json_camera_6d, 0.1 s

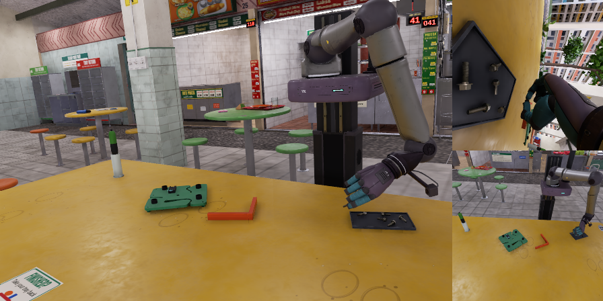R 325 145 947, -60 57 56, -58 18 -79, 0, tips 17 35 107, 19 55 108, 6 43 71, -10 41 62, -21 40 56. Base. Camera 421, -8 -97 -22
{"arm": {"position": [0.325, 0.145, 0.947], "rotation": [0.556, 0.801, -0.223, -0.579, 0.181, -0.795], "gripper": 0.000, "thumb": [0.017, 0.035, 0.107], "index": [0.019, 0.055, 0.108], "middle": [0.006, 0.043, 0.071], "ring": [-0.010, 0.041, 0.062], "little": [-0.021, 0.040, 0.056]}, "base": [0.000, 0.000, 0.000]}

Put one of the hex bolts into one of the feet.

{"arm": {"position": [0.277, 0.143, 0.966], "rotation": [0.558, 0.763, -0.327, -0.695, 0.215, -0.686], "gripper": 0.000, "thumb": [0.018, 0.037, 0.106], "index": [0.020, 0.053, 0.107], "middle": [0.006, 0.043, 0.071], "ring": [-0.010, 0.041, 0.062], "little": [-0.022, 0.040, 0.056]}, "base": [0.000, 0.000, 0.000]}
